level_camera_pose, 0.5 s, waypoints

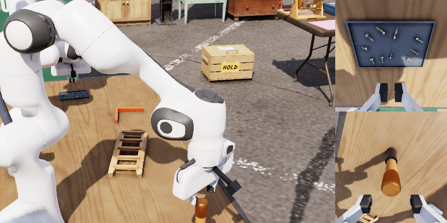R 108 696 957, 0 100 0, -69 1 -72, 56. L -479 863 2160, 0 100 1, -95 0 -31, 10. Camera 940, 1 43 90, 100 -2 0
R527674489500600500431501428056 L380716790500600501405500469010

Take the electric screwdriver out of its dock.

R527679489 L380716790500600501402500479010
